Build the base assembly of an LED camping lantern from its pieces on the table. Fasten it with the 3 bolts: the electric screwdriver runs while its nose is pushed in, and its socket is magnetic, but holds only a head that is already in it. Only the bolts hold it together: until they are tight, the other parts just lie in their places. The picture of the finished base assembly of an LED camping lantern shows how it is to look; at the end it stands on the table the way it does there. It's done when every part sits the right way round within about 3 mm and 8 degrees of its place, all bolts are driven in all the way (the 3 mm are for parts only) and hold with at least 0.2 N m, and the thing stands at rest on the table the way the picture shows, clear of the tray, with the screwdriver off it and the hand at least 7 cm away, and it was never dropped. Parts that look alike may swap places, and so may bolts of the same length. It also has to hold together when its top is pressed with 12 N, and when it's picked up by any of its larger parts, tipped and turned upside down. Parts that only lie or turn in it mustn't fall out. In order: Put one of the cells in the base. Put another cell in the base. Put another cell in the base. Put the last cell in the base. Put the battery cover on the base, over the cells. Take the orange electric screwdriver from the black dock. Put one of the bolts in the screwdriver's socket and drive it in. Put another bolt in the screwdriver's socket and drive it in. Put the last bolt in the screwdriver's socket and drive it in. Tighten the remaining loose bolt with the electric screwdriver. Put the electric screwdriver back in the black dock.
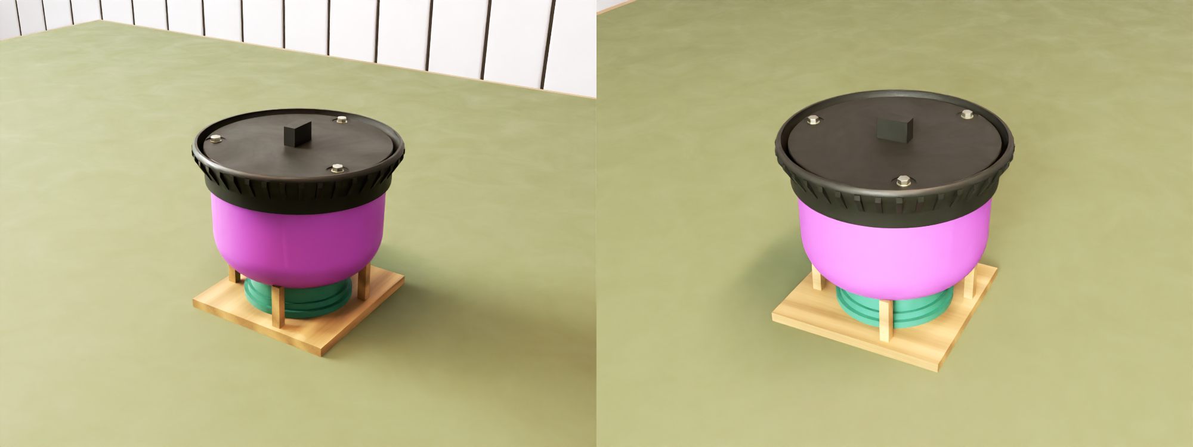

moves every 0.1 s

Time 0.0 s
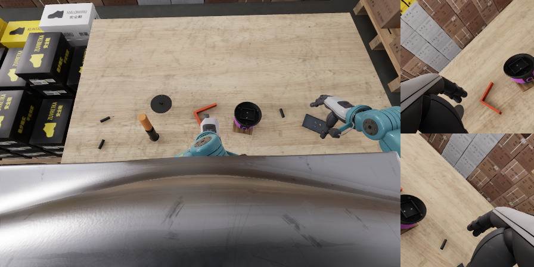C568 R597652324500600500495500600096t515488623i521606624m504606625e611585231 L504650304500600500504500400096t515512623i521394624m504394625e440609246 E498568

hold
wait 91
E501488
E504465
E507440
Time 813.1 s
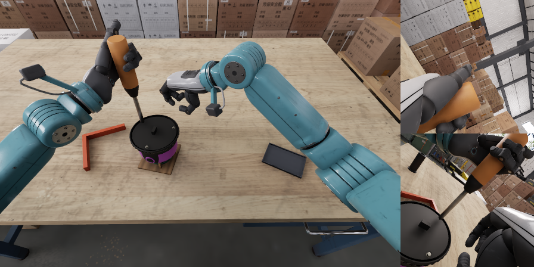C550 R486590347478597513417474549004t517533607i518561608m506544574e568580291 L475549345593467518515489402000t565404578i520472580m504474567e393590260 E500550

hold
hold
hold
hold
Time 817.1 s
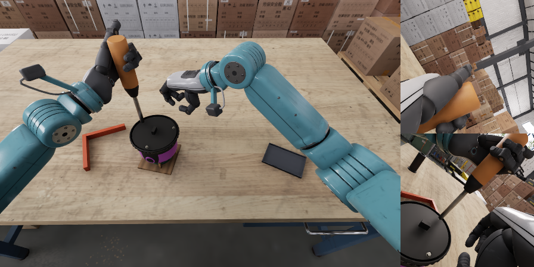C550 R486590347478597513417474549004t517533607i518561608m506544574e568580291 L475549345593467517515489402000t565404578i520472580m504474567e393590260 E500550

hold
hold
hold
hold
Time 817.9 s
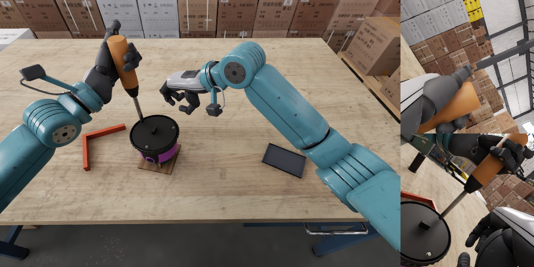C550 R486590347478597513417474549004t517533607i518561608m506544574e568580291 L475549345593467517515489402000t565404578i520472580m504474567e393590260 E500550

hold
L499504500
L499506500
R500500500 L500508501
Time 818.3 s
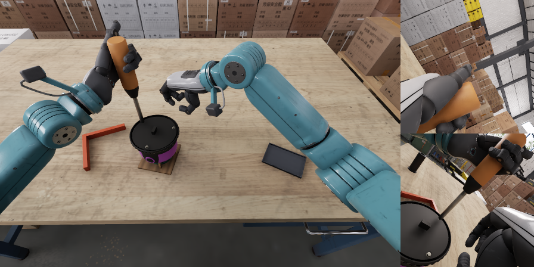C550 R486590347478597513417474549004t517533607i518561608m506544574e568580291 L474549345593466517515490402000t565404578i520472580m504474567e393590259 E500550

L500508501
hold
L499507501
L500507501
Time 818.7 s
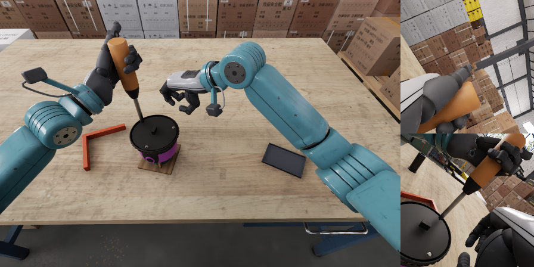C550 R486590347478597513417474549004t517533607i518561608m506544574e568580291 L475550345593467517515490402000t566404578i520472580m504474567e393590259 E500550

L500508501
L500509501
L500509501
L500510500
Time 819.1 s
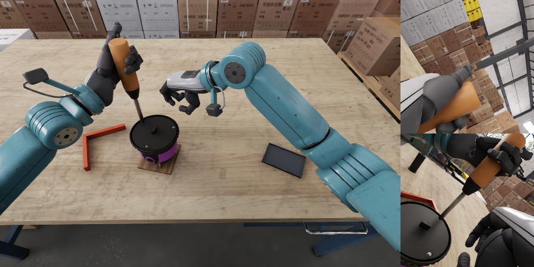C550 R486590347478597513417474549004t517533607i518561608m506544574e568580291 L475550345593467517515490402000t566404578i520472580m505474567e393590259 E500550

L500511500
hold
L500511501
L500512502
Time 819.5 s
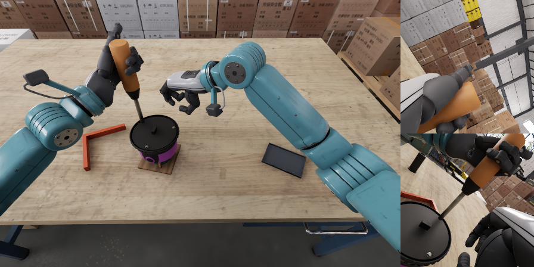C550 R486590347478597513417474549004t517533607i518561608m506544574e568580291 L475550344593468517515491402000t566404578i520472580m505474567e393590259 E500550

L499512502
hold
L499512502
hold
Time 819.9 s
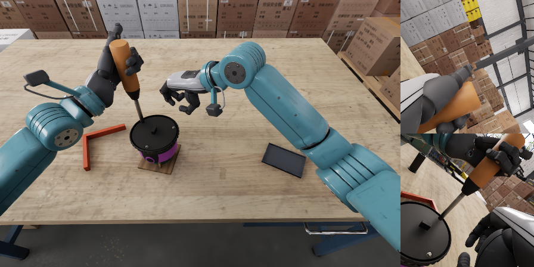C550 R486590347478597513417474549004t517533607i518561608m506544574e568580291 L475550344593468517515491402000t566404578i520472580m505474567e393590259 E500550

L499512502
hold
hold
L499512502
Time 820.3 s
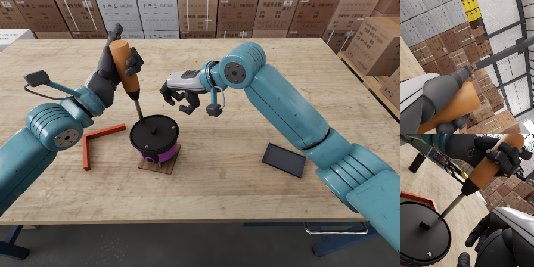C550 R486590347478597513417474549004t517533607i518561608m506544574e568580291 L475551344593468517515491402000t566404578i520472580m505474567e393590259 E500550

hold
hold
hold
hold
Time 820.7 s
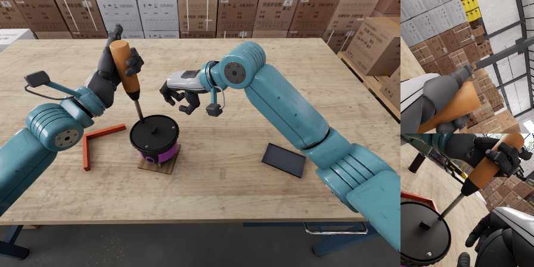C550 R486590347478597513417474549004t517533607i518561608m506544574e568580291 L475551344593468517515491402000t566404578i520472580m505474567e393590259 E500550

hold
hold
hold
hold
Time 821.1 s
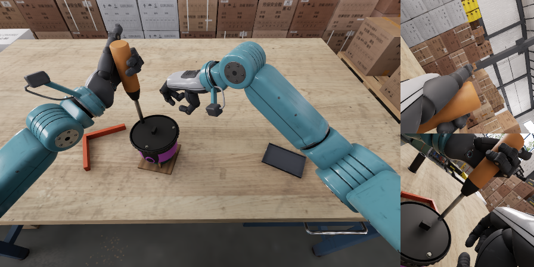C550 R486590347478597513417474549004t517533607i518561608m506544574e568580291 L475551344593468517515491402000t566404578i520472580m505473568e393591259 E500550

hold
hold
hold
hold
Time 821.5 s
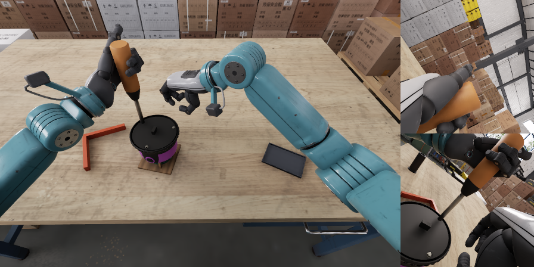C550 R486590347478597513417474549004t517533607i518561608m506544574e568580291 L475551344593468517515491402000t566404578i520472580m505473568e393590259 E500550

hold
hold
hold
hold
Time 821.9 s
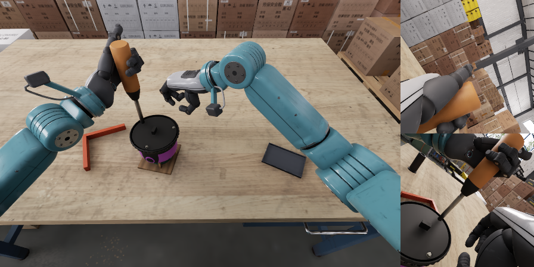C550 R486590347478597513417474549004t517533607i518561608m506544574e568580291 L475551344593468517515491402000t566404578i520472580m505473568e393590259 E500550

hold
hold
hold
hold
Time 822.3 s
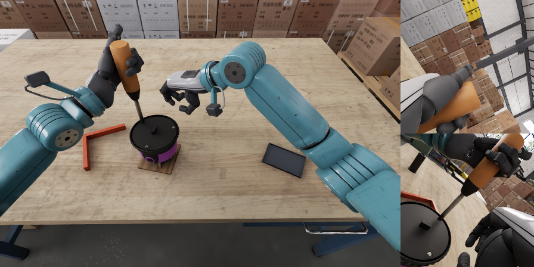C550 R486590347478597513417474549004t517533607i518561608m506544574e568580291 L475551344593468517515491402000t566404578i520472580m505473568e393590259 E500550

hold
hold
hold
hold
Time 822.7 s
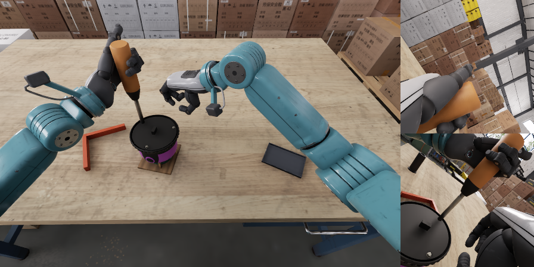C550 R486590347478597513417474549004t517533607i518561608m506544574e568580291 L475551344593468517515491402000t566404578i520472580m505473568e393590259 E500550

hold
hold
hold
hold
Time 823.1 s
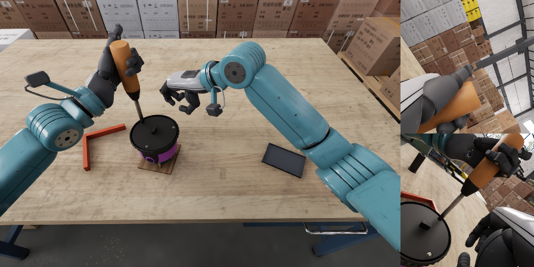C550 R486590347478597513417474549004t517533607i518561608m506544574e568580291 L475551344593468517515491402000t566404578i520472580m505473568e393590259 E500550

hold
hold
hold
hold
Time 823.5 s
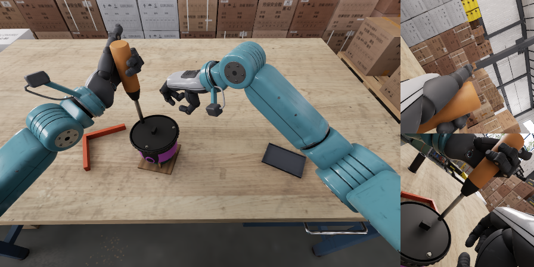C550 R486590347478597513417474549004t517533607i518561608m506544574e568580291 L475551344593468517515491402000t566404578i520472580m505473568e393590259 E500550

hold
hold
hold
hold
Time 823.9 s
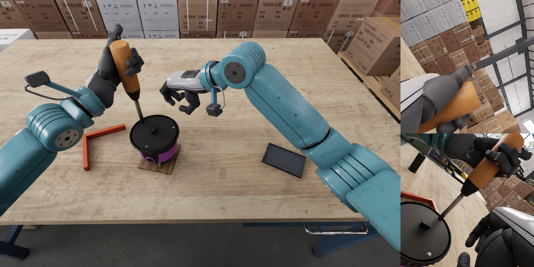C550 R486590347478597513417474549004t517533607i518561608m506544574e568580291 L475551344593468517515491402000t566404578i520472580m505473568e393590259 E500550

hold
hold
hold
hold
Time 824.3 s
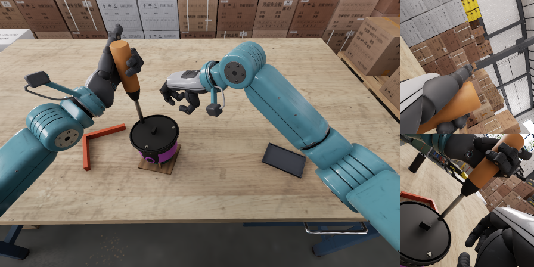C550 R486590347478597513417474549004t517533607i518561608m506544574e568580291 L475551344593468517515491402000t566404578i520472580m505473568e393590259 E500550

hold
hold
hold
hold
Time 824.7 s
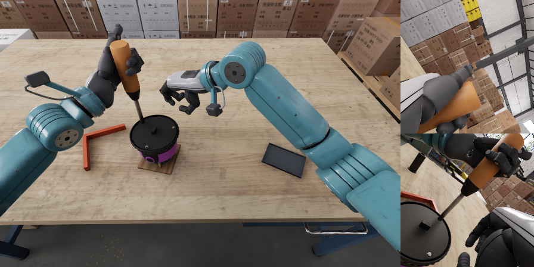C550 R486590347478597513417474549004t517533607i518561608m506544574e568580291 L475551344593468517515491402000t566404578i520472580m505473568e393590259 E500550

hold
hold
hold
hold
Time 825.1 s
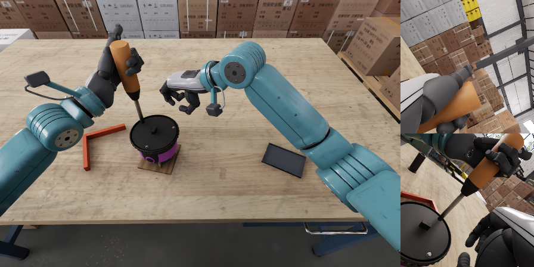C550 R486590347478597513417474549004t517533607i518561608m506544574e568580291 L475551344593468517515491402000t566404578i520472580m505473568e393590259 E500550

hold
hold
hold
hold
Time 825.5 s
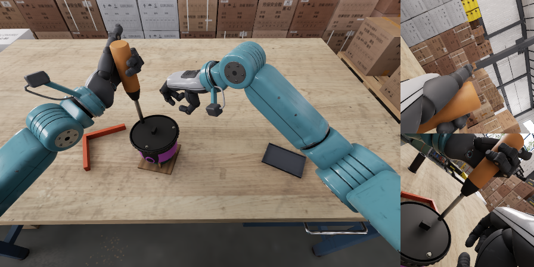C550 R486590347478597513417474549004t517533607i518561608m506544574e568580291 L475551344593468517515491402000t566404578i520472580m505473568e393590259 E500550

hold
hold
hold
hold
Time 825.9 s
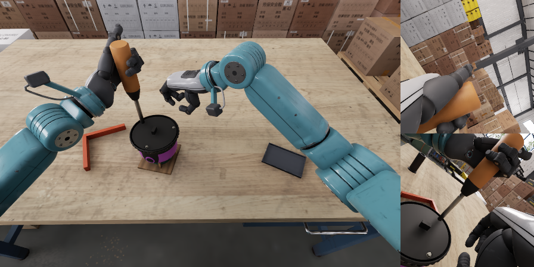C550 R486590347478597513417474549004t517533607i518561608m506544574e568580291 L475551344593468517515491402000t566404578i520472580m505473568e393590259 E500550

hold
hold
hold
hold
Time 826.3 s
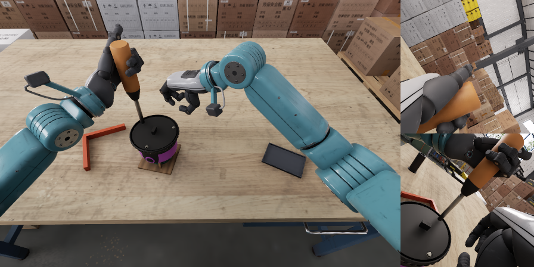C550 R486590347478597513417474549004t517533607i518561608m506544574e568580291 L475551344593468517515491402000t566404578i520472580m505473568e393590259 E500550

hold
hold
hold
hold
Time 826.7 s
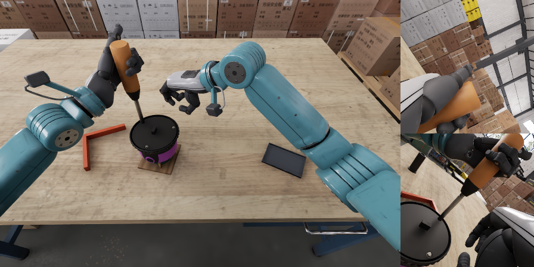C550 R486590347478597513417474549004t517533607i518561608m506544574e568580291 L475551344593468517515491402000t566404578i520472580m505473568e393590259 E500550

hold
hold
hold
hold
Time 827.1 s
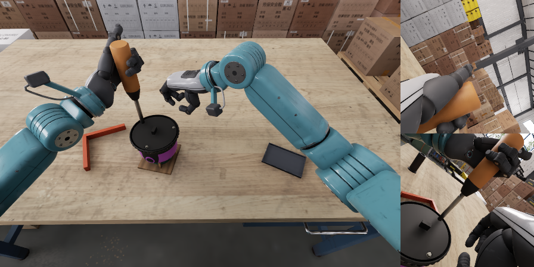C550 R486590347478597513417474549004t517533607i518561608m506544574e568580291 L475551344593468517515491402000t566404578i520472580m505473568e393590259 E500550

hold
hold
hold
hold
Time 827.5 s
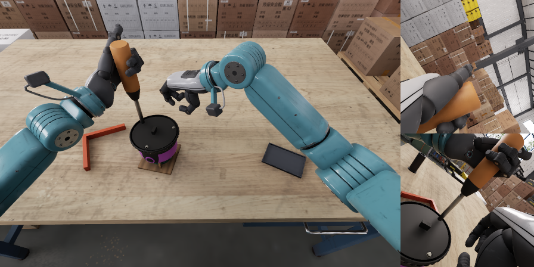C550 R486590347478597513417474549004t517533607i518561608m506544574e568580291 L475551344593468517515491402000t566404578i520472580m505473568e393590259 E500550

hold
hold
hold
hold
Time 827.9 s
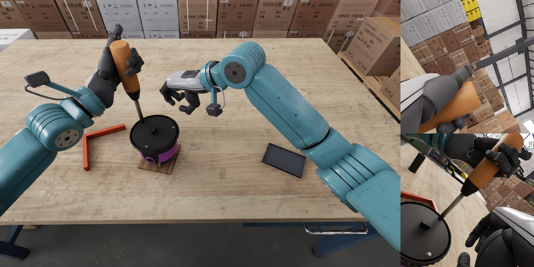C550 R486590347478597513417474549004t517533607i518561608m506544574e568580291 L475551344593468517515491402000t566404578i520472580m505473568e393590259 E500550

hold
hold
hold
hold
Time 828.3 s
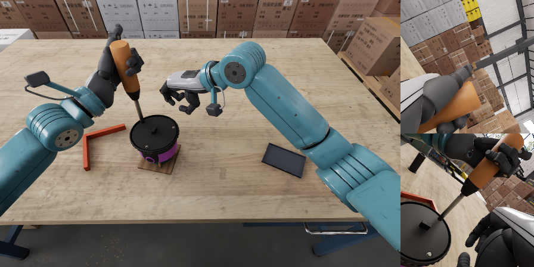C550 R486590347478597513417474549004t517533607i518561608m506544574e568580291 L475551344593468517515491402000t566404578i520472580m505473568e393590259 E500550

hold
hold
hold
hold
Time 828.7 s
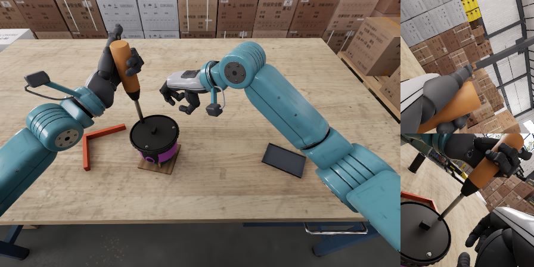C550 R486590347478597513417474549004t517533607i518561608m506544574e568580291 L475551344593468517515491402000t566404578i520472580m505473568e393590259 E500550

hold
L498507503
L497500504
L495496506497500496500
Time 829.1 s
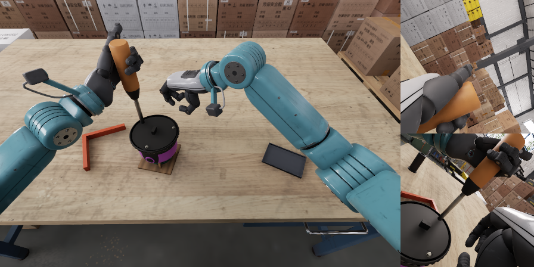C550 R486590347478597513417474549004t517533607i518561608m506544574e568580291 L475550345593468517515490402000t566404578i520472580m504474568e393590259 E500550

L493496510494499495500
L490500516491499494500
L488501520488500493500
L487502522487500492500e495488509
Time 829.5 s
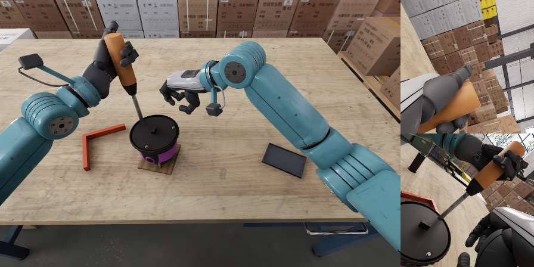C550 R486589347478597513417474549004t517533607i518561608m506544574e568580291 L471549351590463522514477404000t566404578i520472580m504474567e393588261 E500550

L487503523486500492500
L488504521487500493500
L490505518489500494500
L493503513492500496500
